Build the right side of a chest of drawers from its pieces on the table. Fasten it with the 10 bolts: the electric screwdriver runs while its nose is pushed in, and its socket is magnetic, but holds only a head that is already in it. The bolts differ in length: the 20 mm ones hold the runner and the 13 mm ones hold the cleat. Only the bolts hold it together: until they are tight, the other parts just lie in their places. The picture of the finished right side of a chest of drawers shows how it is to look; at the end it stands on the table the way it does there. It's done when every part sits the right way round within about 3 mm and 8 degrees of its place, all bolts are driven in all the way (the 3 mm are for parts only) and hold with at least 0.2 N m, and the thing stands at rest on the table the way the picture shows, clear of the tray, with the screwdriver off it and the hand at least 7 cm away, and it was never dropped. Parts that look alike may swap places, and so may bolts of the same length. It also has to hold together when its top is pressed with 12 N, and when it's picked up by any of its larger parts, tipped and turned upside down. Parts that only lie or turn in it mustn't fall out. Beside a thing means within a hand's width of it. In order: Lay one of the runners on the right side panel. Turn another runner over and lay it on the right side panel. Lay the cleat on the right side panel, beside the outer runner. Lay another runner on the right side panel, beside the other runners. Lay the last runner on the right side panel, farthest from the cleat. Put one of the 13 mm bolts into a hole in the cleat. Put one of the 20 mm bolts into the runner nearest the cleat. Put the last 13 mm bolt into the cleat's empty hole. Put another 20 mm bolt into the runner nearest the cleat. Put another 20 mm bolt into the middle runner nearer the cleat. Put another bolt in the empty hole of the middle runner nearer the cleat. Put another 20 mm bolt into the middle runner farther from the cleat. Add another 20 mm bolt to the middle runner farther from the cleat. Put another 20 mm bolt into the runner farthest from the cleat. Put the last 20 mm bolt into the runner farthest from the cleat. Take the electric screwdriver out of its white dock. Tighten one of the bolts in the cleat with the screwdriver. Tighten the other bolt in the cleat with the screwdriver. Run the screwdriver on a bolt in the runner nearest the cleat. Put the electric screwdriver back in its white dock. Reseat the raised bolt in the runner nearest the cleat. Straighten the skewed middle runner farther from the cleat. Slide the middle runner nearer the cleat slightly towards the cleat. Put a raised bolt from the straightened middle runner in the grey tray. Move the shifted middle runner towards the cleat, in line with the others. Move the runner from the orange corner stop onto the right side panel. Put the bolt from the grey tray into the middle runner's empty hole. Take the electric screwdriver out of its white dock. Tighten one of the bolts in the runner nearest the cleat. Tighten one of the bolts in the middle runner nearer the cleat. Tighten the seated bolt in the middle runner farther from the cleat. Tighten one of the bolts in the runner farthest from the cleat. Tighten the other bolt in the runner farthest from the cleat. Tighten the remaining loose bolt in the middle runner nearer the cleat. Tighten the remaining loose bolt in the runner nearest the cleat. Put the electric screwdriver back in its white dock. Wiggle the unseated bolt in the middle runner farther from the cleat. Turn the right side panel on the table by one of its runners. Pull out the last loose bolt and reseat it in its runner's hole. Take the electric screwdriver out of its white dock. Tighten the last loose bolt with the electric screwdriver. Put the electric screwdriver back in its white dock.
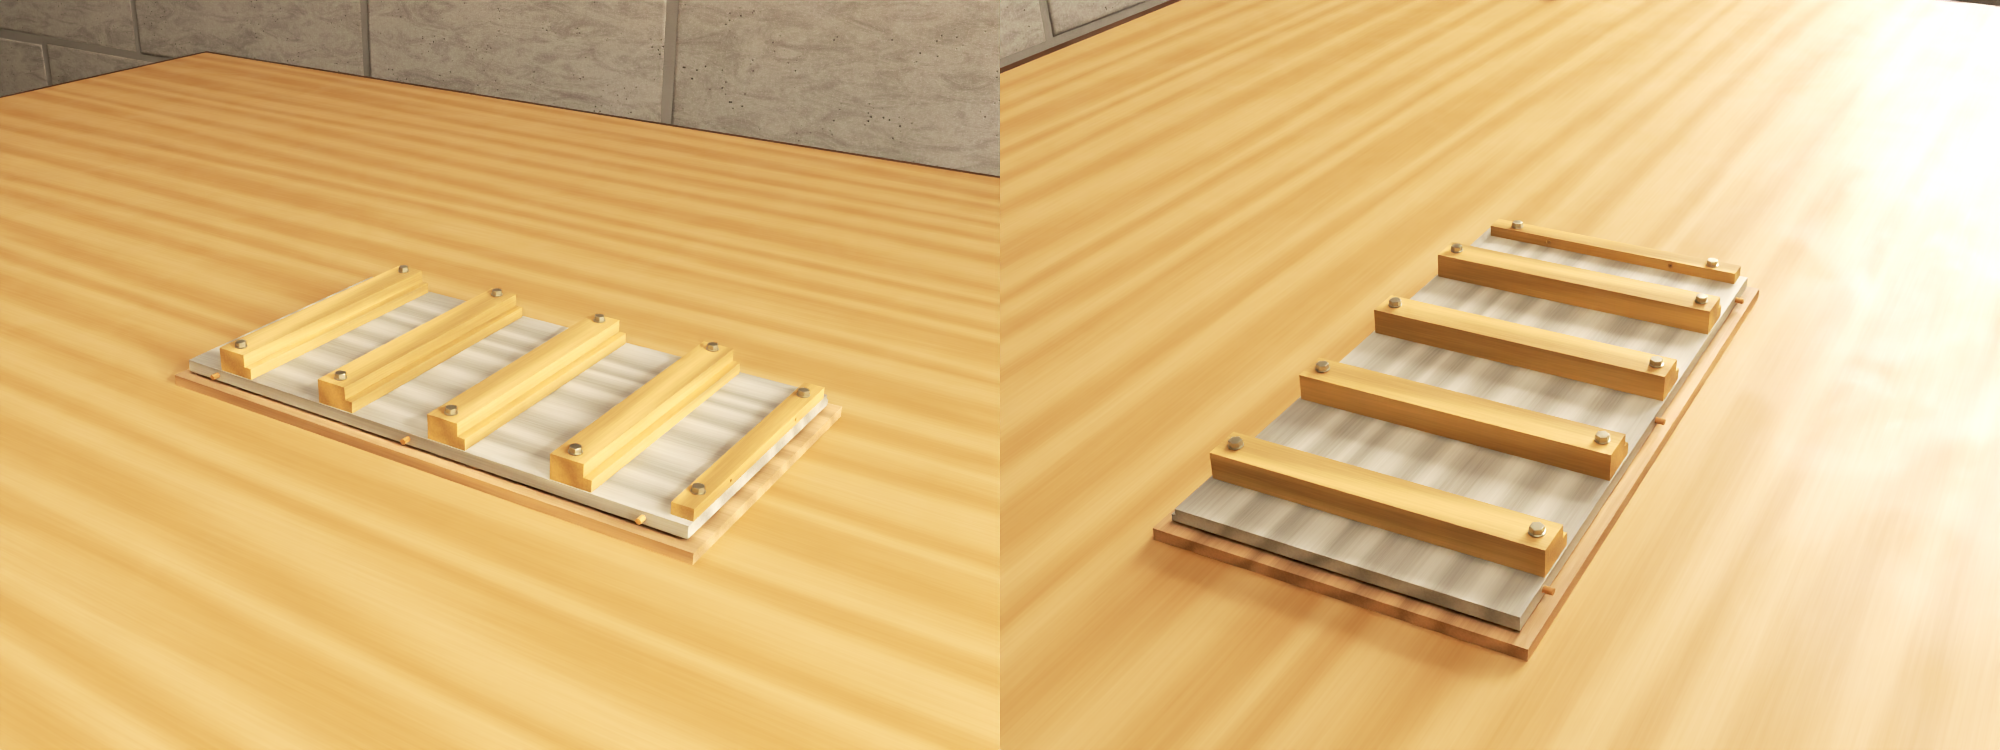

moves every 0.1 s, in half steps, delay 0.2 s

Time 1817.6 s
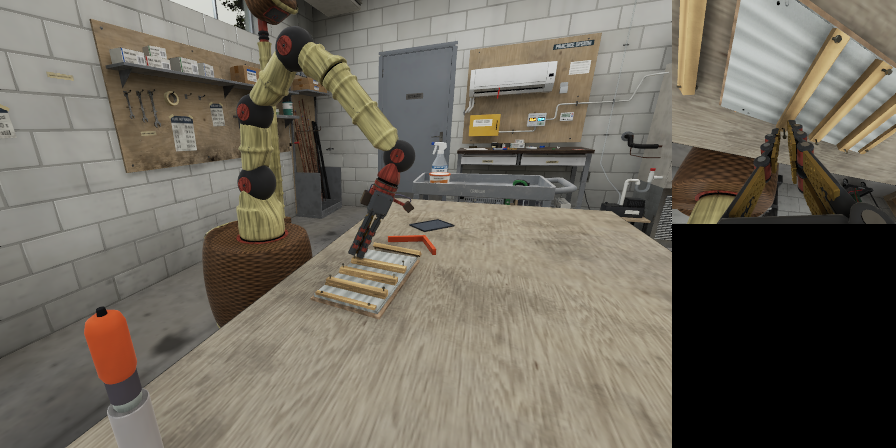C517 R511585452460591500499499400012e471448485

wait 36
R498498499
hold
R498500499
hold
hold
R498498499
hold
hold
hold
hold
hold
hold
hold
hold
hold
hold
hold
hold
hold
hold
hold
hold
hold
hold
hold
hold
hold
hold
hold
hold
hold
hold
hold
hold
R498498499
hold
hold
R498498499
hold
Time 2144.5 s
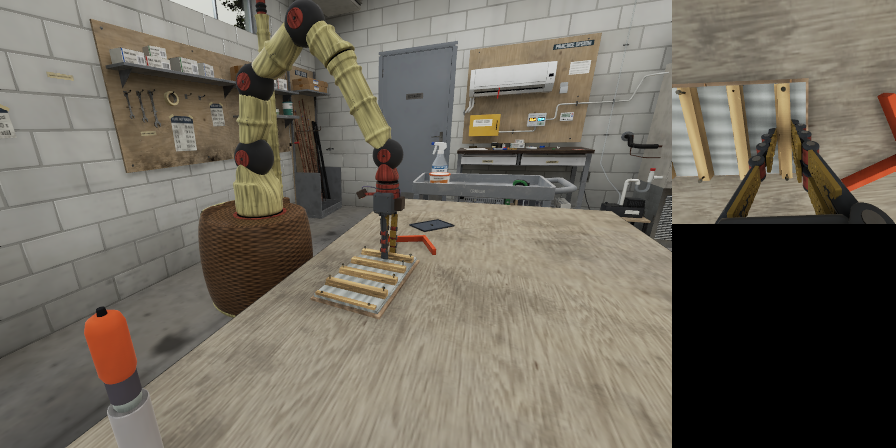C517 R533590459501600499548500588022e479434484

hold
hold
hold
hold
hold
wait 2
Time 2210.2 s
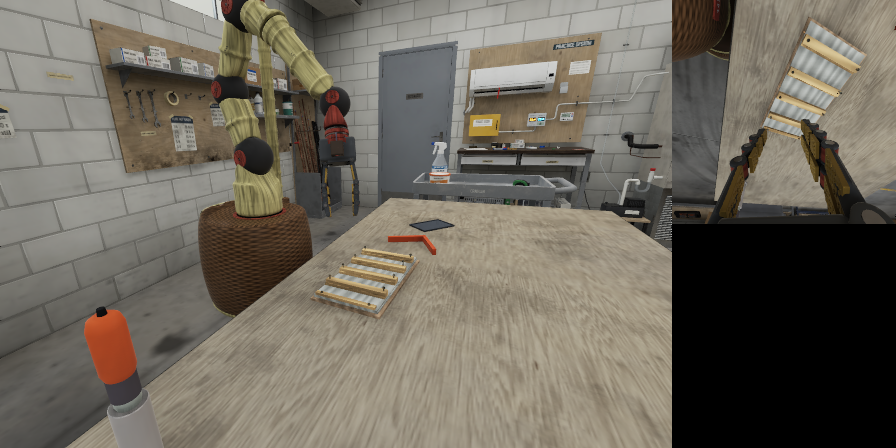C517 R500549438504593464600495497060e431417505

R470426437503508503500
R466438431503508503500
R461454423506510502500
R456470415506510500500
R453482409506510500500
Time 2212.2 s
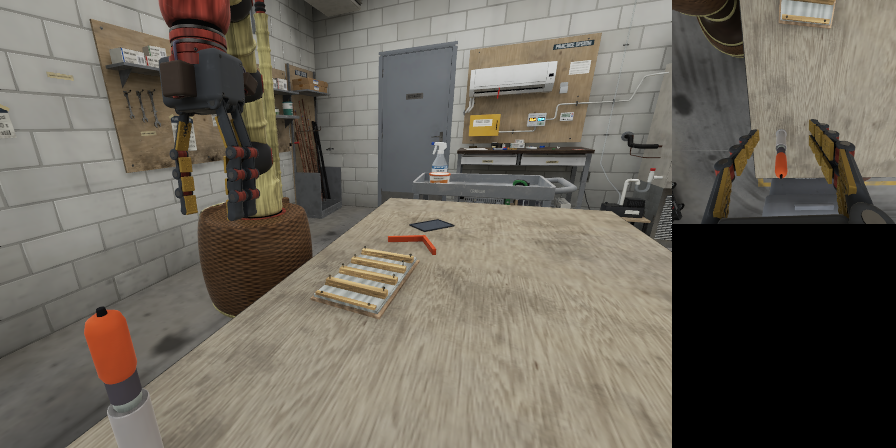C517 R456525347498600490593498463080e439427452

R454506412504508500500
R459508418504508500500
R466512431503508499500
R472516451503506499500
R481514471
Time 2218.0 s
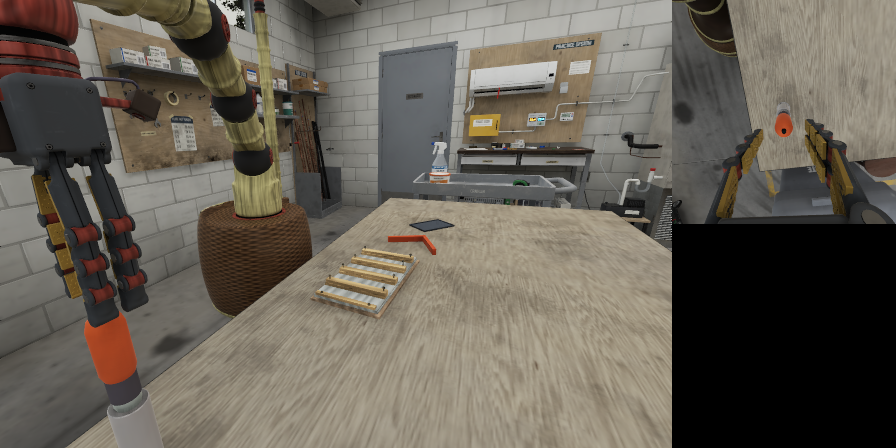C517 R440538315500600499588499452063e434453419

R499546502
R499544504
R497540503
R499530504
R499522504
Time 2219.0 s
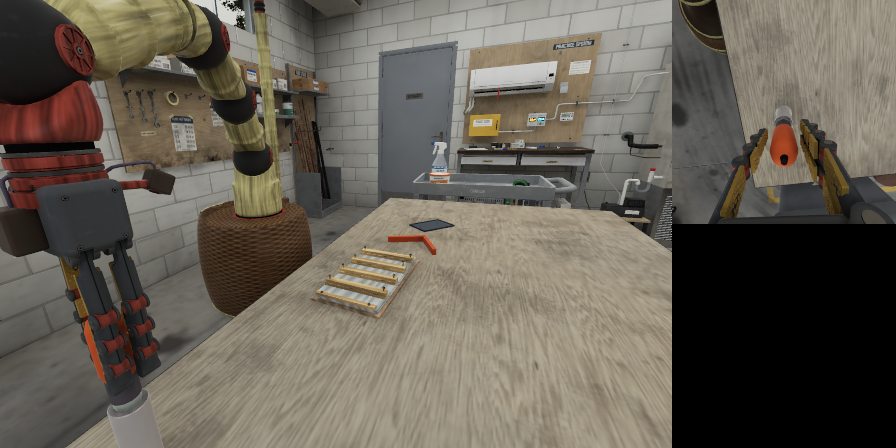C517 R440556315500600499588499452052e434458416

R499496504500500500460
R499496504500500500460
R499496502
R499496502500500500460
R499496504500500500460
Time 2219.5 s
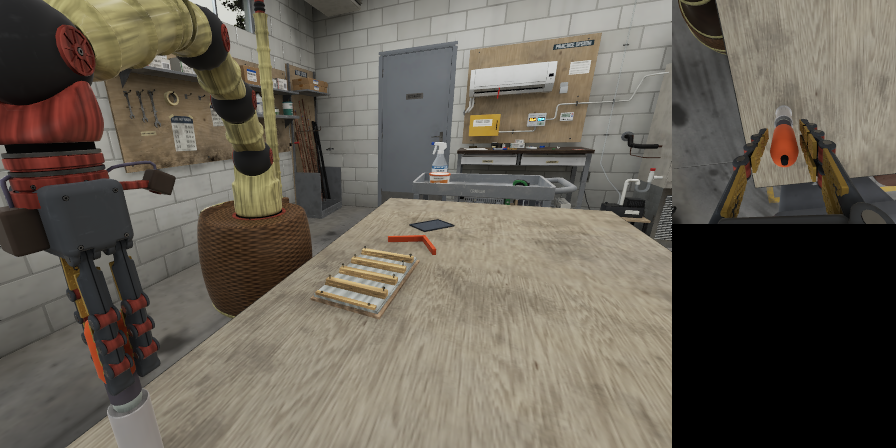C517 R440557315500600499588499452046e434458417

R499496504500500500490
R499496504500500500490
R499496504500500500490
hold
hold
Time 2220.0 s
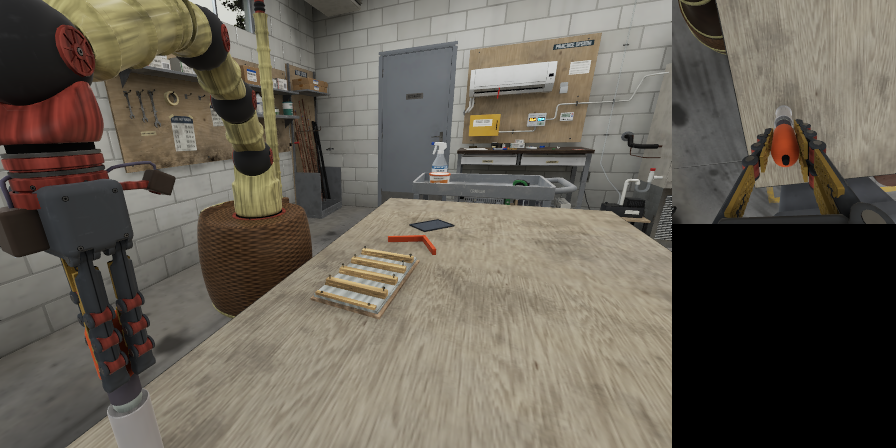C517 R440557315500600499588499452034e434458416

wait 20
R499494504
R499488504
R499476504
R499462504
R499446504
R499436504
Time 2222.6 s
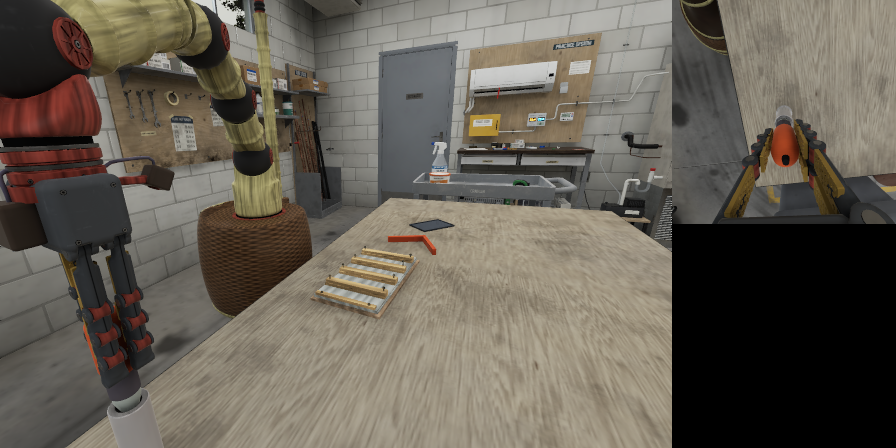C517 R440553315500600499588499452034e434457417

R499426502
R500420500
R500420504
R500422511
R507432526
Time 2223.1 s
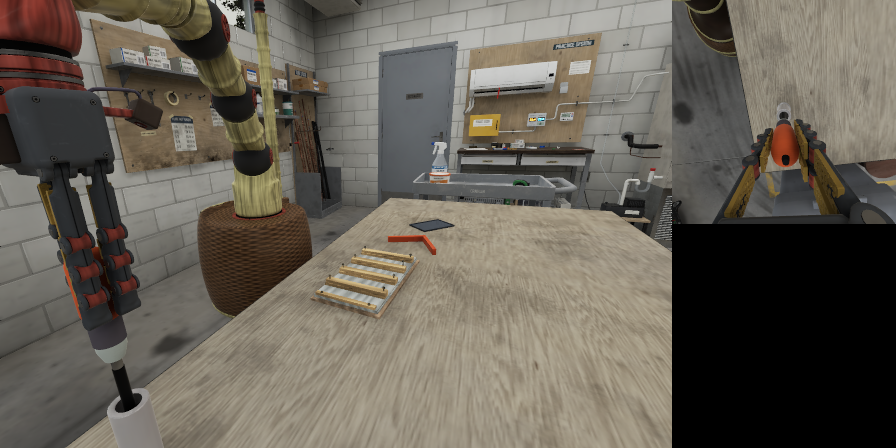C517 R440535316500600499588499452034e434452420

R518442541
R531460563
R541476582
R545494596
R543500600
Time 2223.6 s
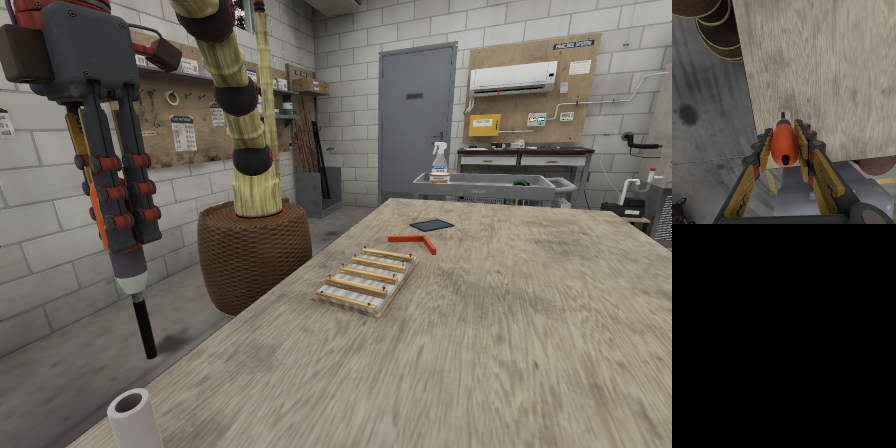C517 R446524328500600498588499452034e436440432

R543506600
R543506596
R545506596
R547506597
R547508597
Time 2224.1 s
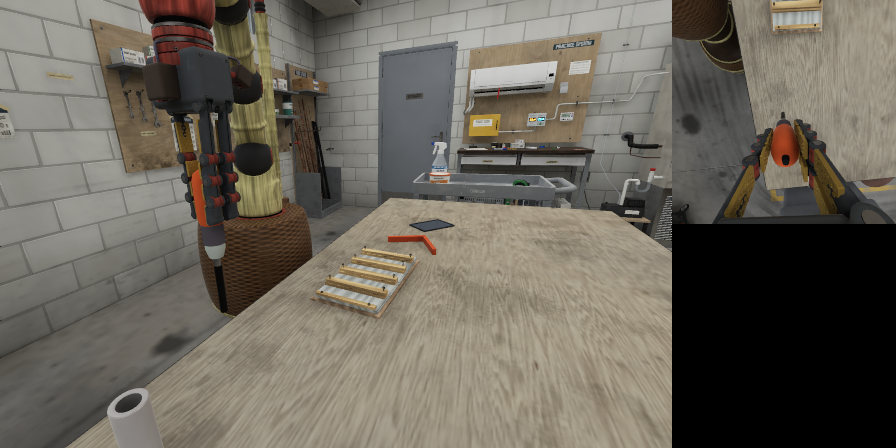C517 R457526351500600498588499452034e439429449

R544510598
R545510596
R545510594
R545508594
R546506599
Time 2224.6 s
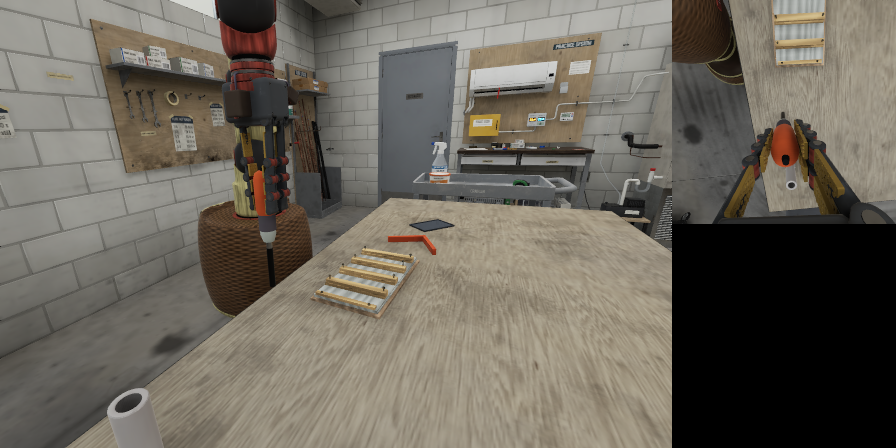C517 R470530377500600498588499452034e440421468

R546506599
R545506596
R541512588
R537516583
R530524572
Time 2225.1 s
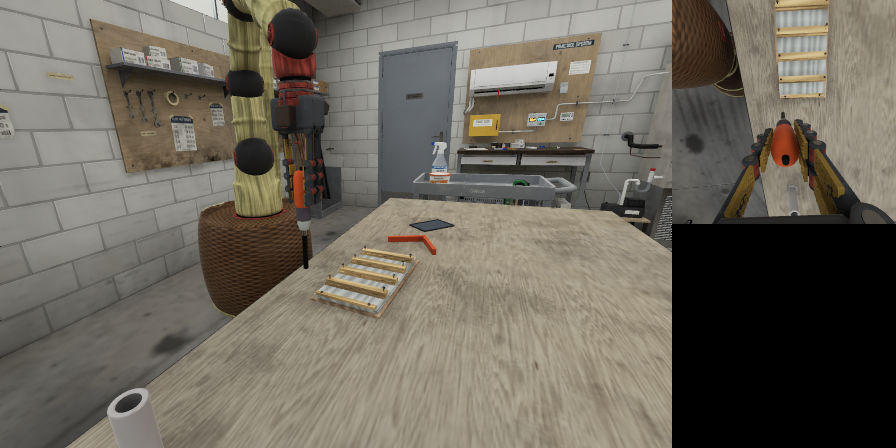C517 R482533402500600498588499452034e440417484

R523532558
R516536542
R513532528
R510524519
R508516514
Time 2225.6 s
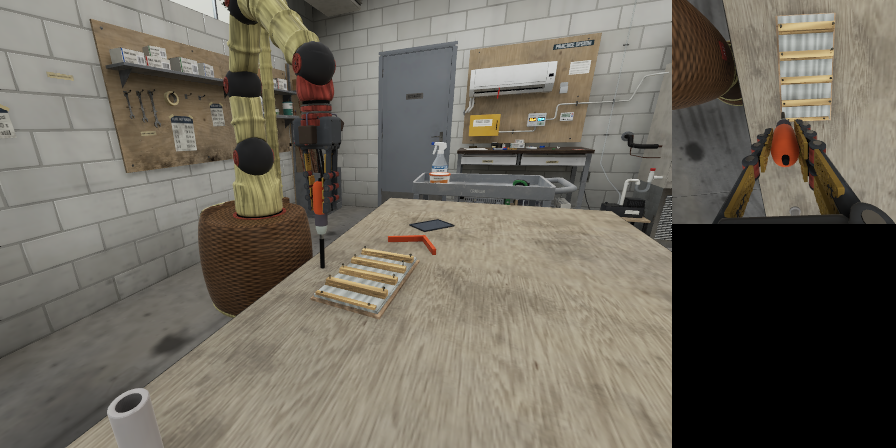C517 R489542418500600499588499452034e440416490

R503506508
hold
hold
hold
hold
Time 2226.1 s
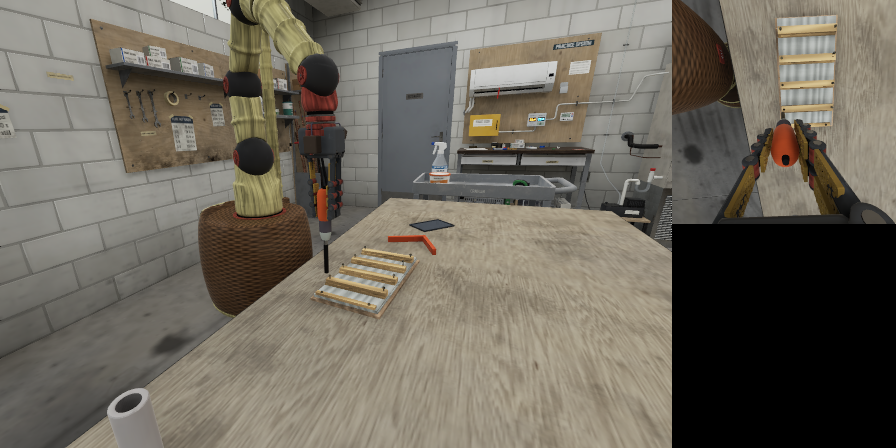C517 R491546420500600499588499452034e441417490

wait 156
R499496502
R500498504
R500500506498500499500
R501502509499500497500
R505502510499500497500
R503502510
R500502506
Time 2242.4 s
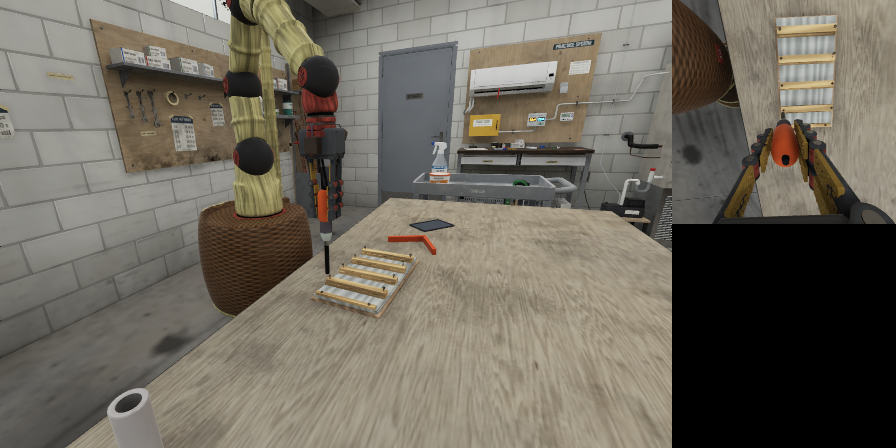C517 R491547420501600498588498452034e441417490

R499502502
R499502502
hold
R497498501e505494493
R497500501
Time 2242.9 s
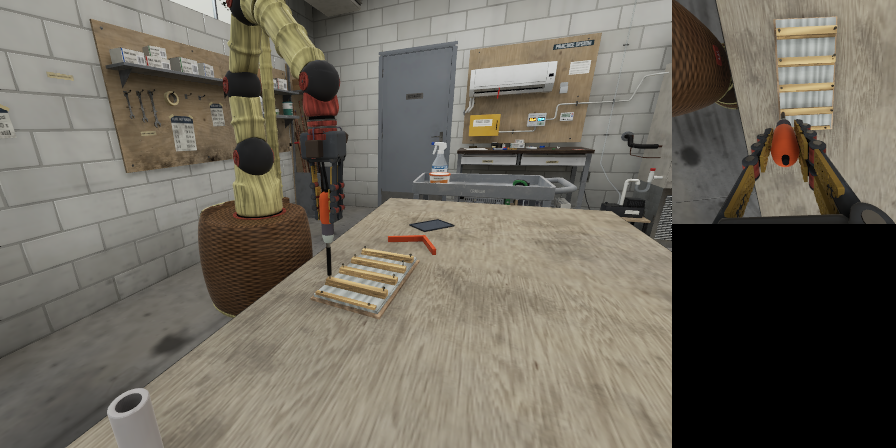C517 R492549421501600498588498452034e441417490

R497502503
R497504503
hold
R497502501500500500500
hold
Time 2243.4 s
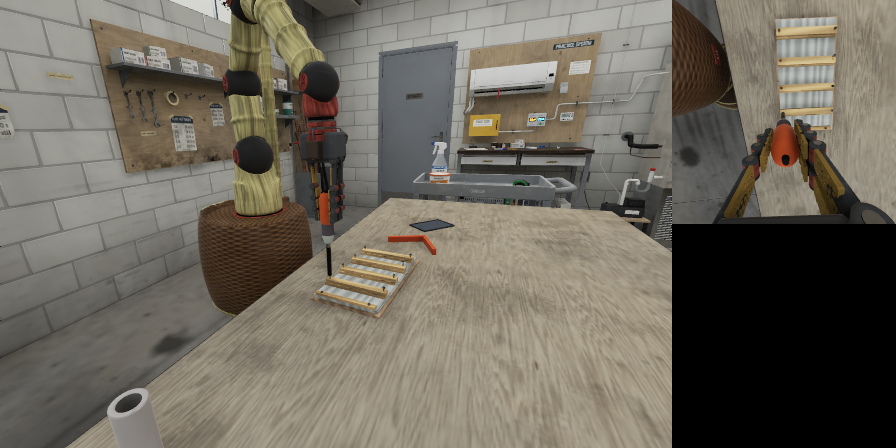C517 R492549422502600498588498452034e442417489

R497504503
hold
R499504502
hold
R497506503
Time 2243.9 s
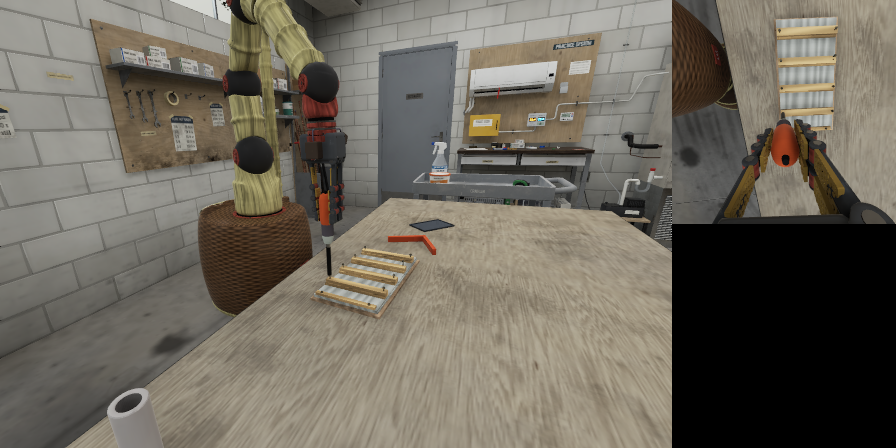C517 R492549422502600499588498452034e442417489

hold
hold
R500504500
hold
R497506503
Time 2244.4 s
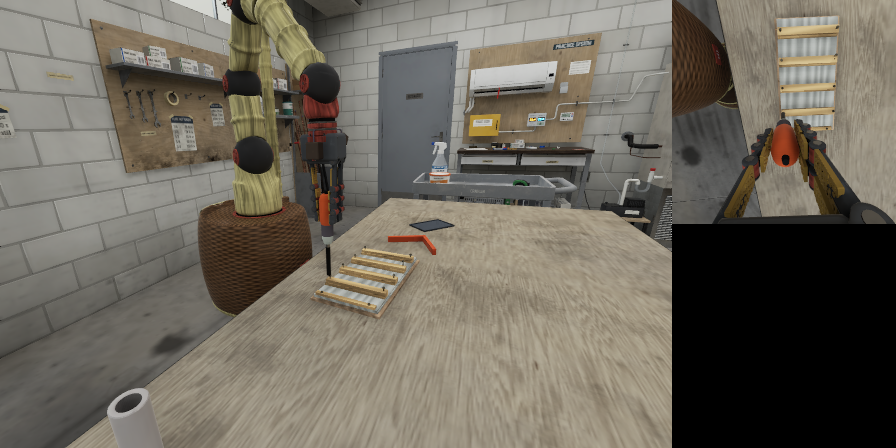C517 R492550422501600499588498452034e442417489

hold
hold
hold
hold
hold
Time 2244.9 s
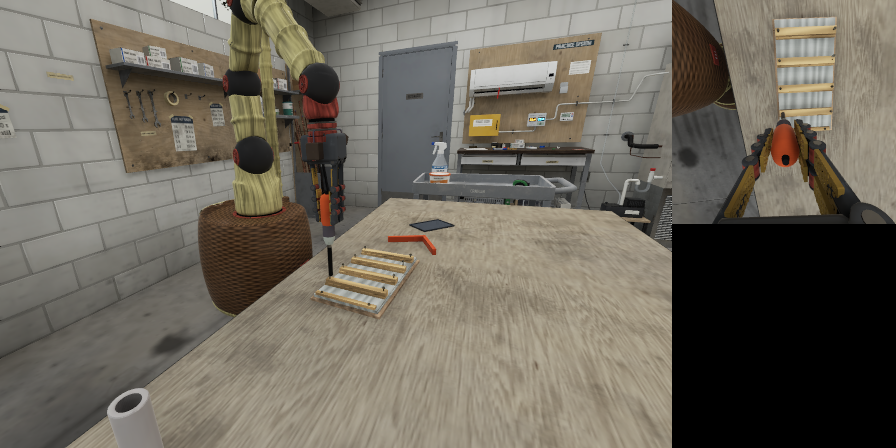C517 R492550421502600497588497452034e442417489

hold
hold
hold
hold
hold
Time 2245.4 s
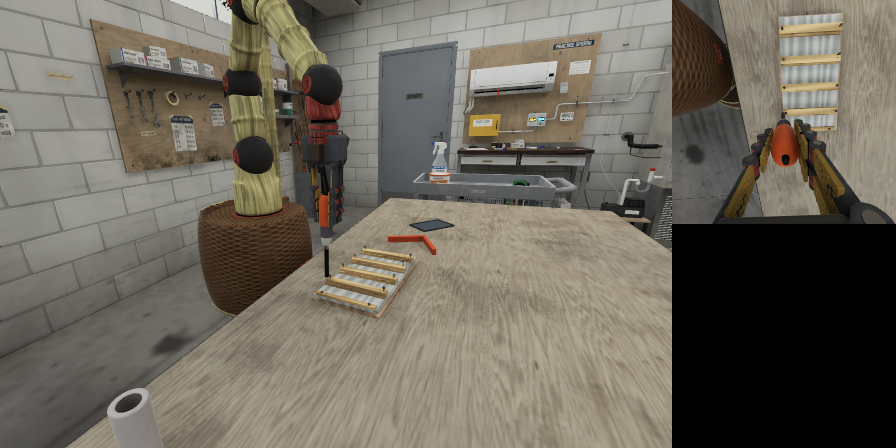C517 R491550422499600500588501452034e443417488

hold
hold
hold
hold
hold
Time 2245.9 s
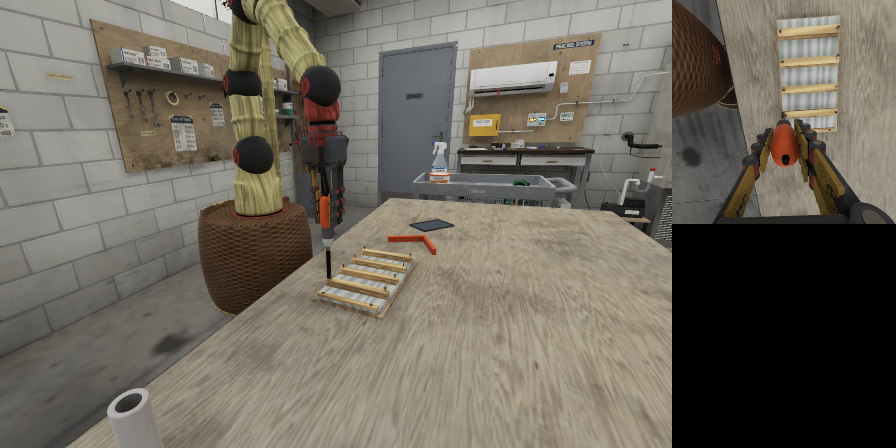C517 R492551422501600499588499452034e443417488

hold
hold
hold
hold
hold
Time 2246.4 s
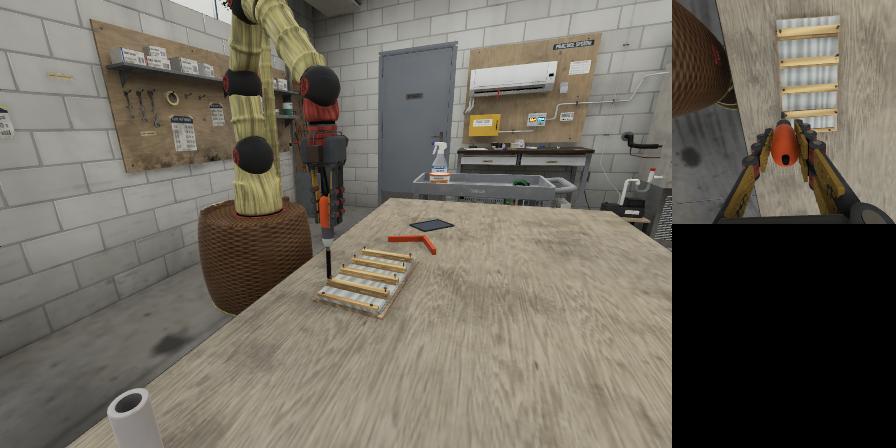C517 R492551422501600499588499452034e443417488

hold
hold
hold
hold
hold
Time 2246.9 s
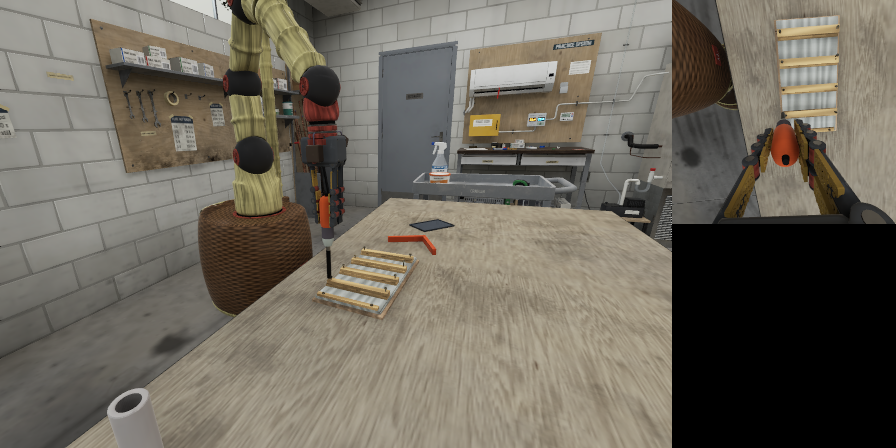C517 R492551422501600499588499452034e443417488

hold
hold
hold
hold
hold
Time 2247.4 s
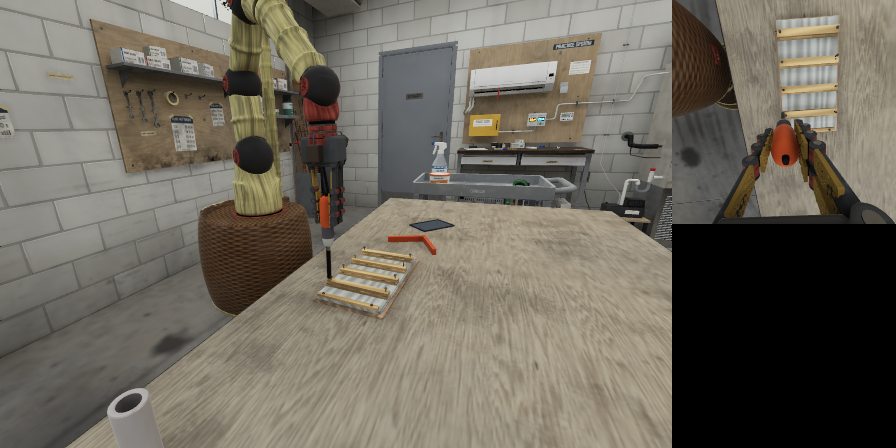C517 R492551422501600499588499452034e442417488

hold
hold
hold
hold
hold
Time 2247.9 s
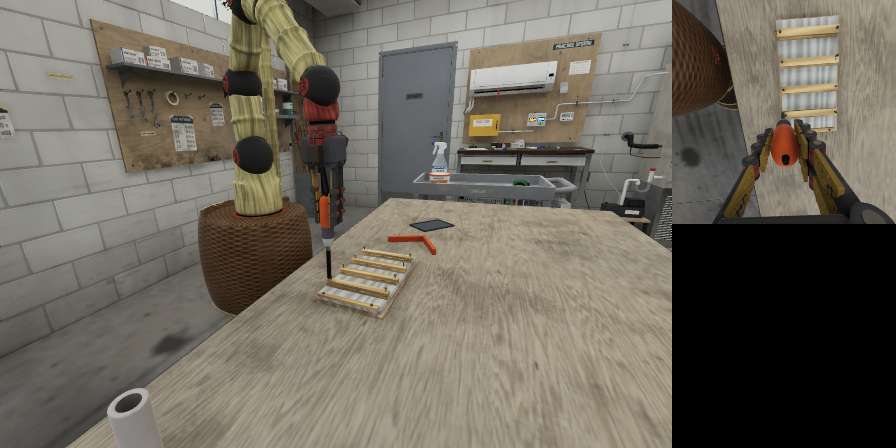C517 R492551422501600499588499452034e442417488

hold
hold
hold
hold
hold
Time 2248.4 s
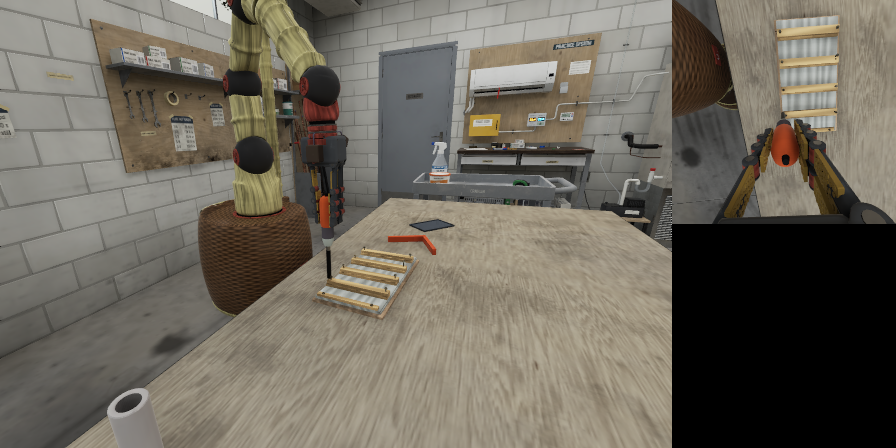C517 R492551422501600499588499452034e442417488

hold
hold
hold
hold
hold
hold
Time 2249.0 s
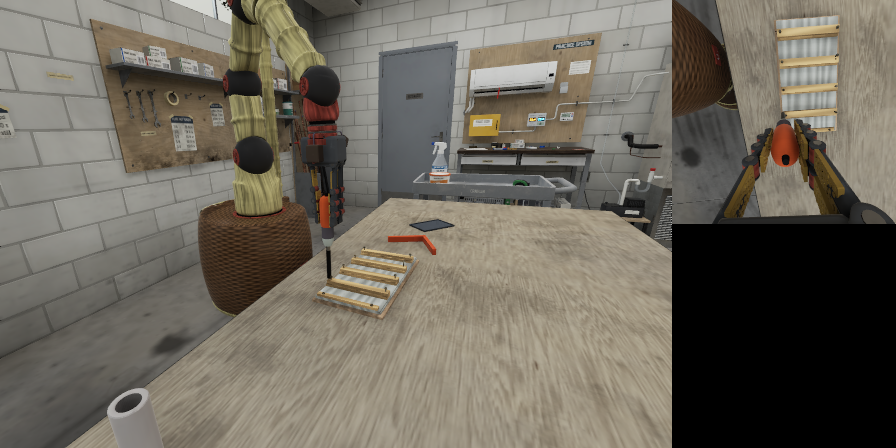C517 R492551422501600499588499452034e442417488

hold
hold
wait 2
R497494501
R497492501
R499486502
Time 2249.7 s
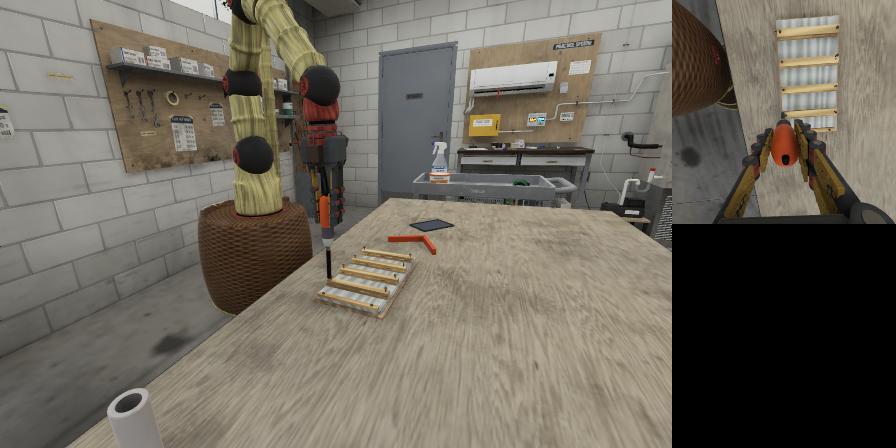C517 R492551422501600499588499452034e442417488

R500482500
R500482500
R497486501
hold
hold
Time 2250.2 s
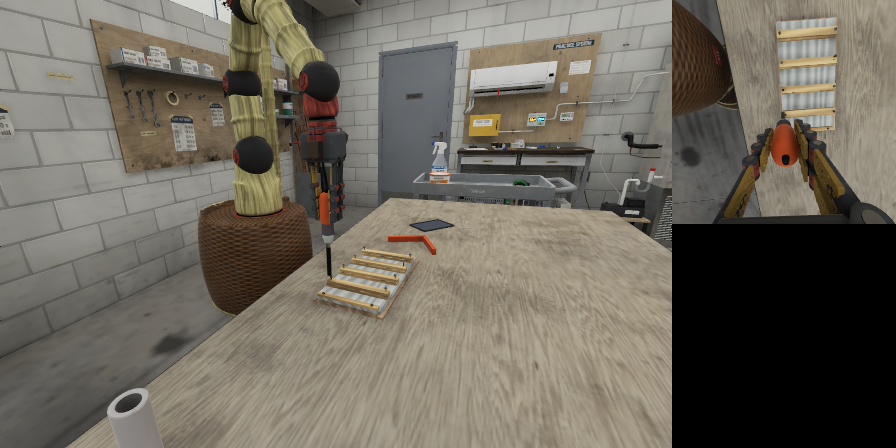C517 R492549422502600499588498452034e441417489

hold
hold
hold
hold
hold
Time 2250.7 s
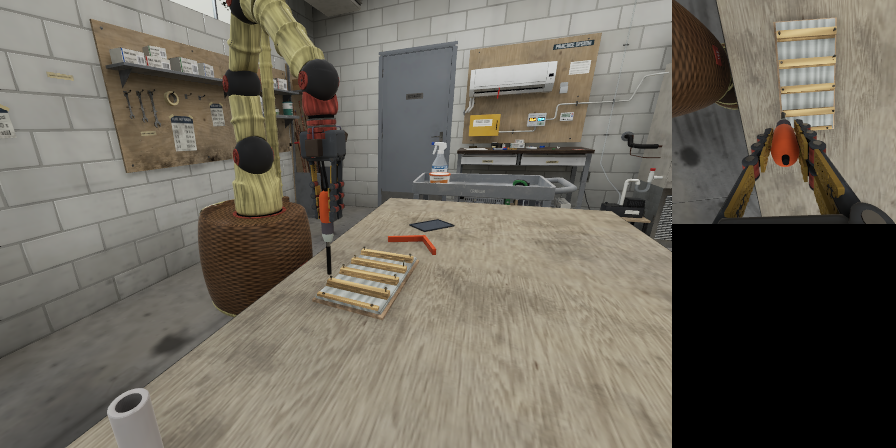C517 R492548422502600498588498452034e441416490

hold
hold
hold
hold
hold
hold
